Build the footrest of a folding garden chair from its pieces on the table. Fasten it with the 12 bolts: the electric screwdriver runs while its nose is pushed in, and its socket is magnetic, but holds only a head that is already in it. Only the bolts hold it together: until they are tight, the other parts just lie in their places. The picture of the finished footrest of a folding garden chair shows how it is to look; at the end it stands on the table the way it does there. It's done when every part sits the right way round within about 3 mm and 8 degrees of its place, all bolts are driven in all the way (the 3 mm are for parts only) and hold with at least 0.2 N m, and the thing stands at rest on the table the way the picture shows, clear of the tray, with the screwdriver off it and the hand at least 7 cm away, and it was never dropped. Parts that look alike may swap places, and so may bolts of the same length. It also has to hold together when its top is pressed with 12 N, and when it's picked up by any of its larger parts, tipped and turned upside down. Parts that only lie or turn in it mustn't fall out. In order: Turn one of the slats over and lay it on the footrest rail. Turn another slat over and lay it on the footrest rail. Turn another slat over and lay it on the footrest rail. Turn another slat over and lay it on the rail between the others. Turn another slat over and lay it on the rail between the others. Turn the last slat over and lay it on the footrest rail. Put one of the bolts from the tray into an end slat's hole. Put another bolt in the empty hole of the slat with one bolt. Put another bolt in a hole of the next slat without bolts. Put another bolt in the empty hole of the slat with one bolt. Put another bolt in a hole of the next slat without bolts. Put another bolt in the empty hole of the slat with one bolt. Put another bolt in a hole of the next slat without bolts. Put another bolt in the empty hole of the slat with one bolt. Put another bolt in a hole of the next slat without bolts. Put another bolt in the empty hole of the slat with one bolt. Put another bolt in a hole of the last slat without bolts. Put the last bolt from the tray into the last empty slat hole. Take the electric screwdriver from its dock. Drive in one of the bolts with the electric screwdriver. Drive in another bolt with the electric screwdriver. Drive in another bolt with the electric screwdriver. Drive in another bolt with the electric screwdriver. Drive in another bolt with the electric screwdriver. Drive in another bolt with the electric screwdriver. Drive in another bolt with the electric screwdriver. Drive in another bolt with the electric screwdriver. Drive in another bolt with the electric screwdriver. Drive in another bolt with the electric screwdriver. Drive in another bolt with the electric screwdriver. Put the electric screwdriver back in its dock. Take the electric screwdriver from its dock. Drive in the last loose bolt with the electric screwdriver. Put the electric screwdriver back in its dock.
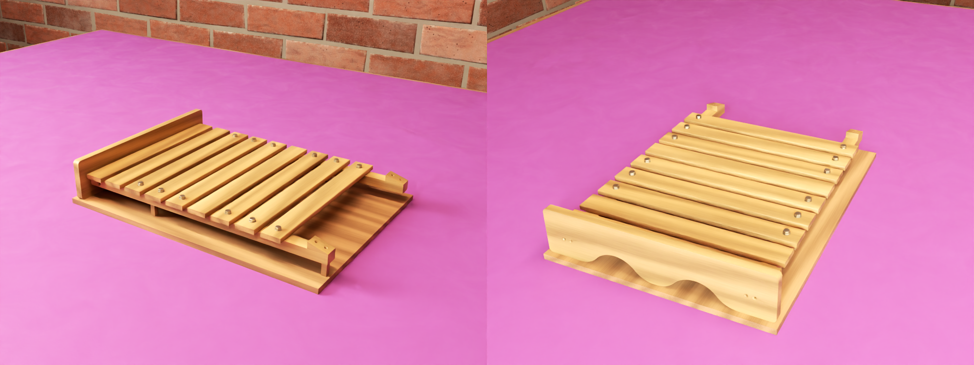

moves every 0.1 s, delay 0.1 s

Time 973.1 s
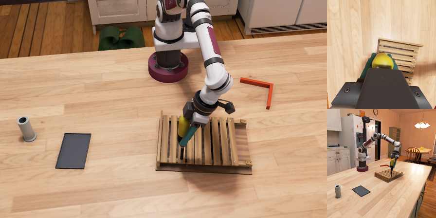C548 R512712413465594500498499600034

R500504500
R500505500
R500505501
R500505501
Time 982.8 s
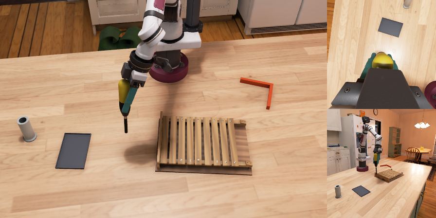C548 R466695432464592483478509597034

R448492508507491500500
R448493508507490499500
R448493508505489498500
R449493507504489498500
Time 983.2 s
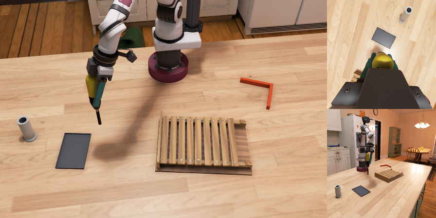C548 R443692435469594488464500593034

R448493507503488499500
R448493506502487500500
R448493506501487500500
R447493506500486500500
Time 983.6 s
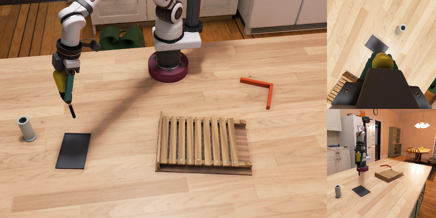C548 R421689439475596486447498585034

R447493506498485501500
R448494506498485502500
R449496506498487503500
R452499505498489503500
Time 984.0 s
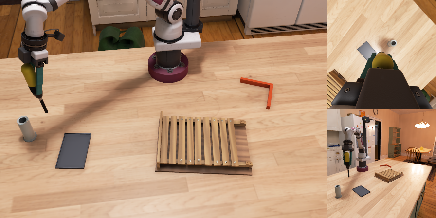C548 R399687442479596480430500571034

R458504504498492503500
R466510504498495502500
R474516503499497502500
R483523501
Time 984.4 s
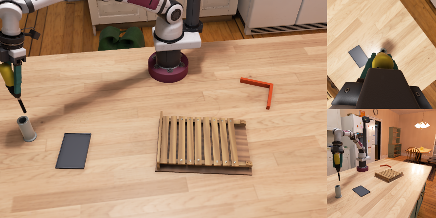C548 R382689444479595475423500563034

R490531501
R496537500
R500537500
R501533500500500500500
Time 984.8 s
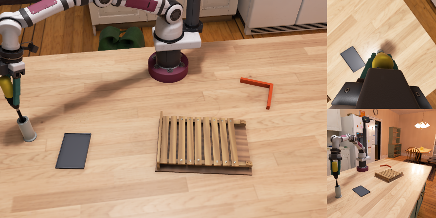C548 R379703444478594475422499563034

R501526500
R500520500
R500514500
R500511500
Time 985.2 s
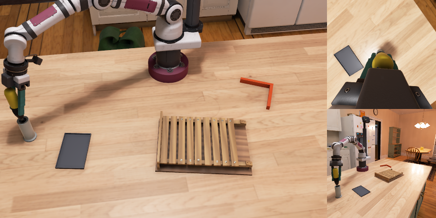C548 R379714444478594475422499563034

R501510500
R501509500
R500507500
R500505500
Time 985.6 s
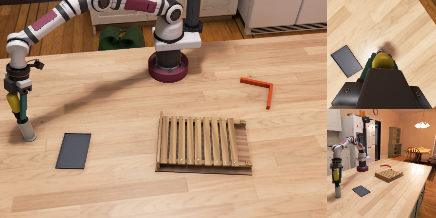C548 R379719444478594475422499563034

hold
hold
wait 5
R500500500500500500526
hold
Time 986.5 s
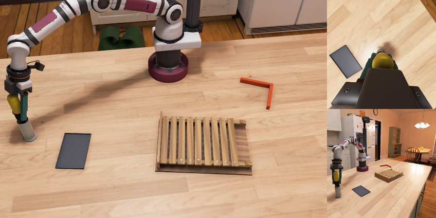C548 R379720444478594475422499563034

hold
hold
hold
R500497500
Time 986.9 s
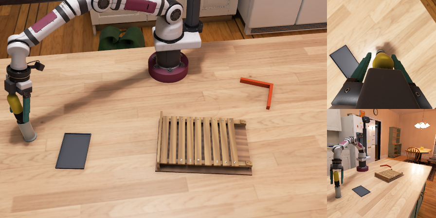C548 R379720444478594475422499563060

R500493501
R500486501
R500478501
R500471500
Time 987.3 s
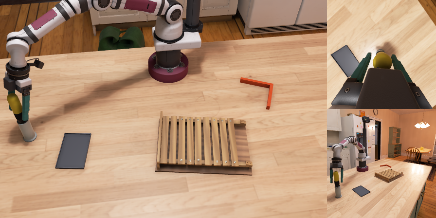C548 R379717444478594475422499563060

R500467500
R500467500
R500470500
R500475500
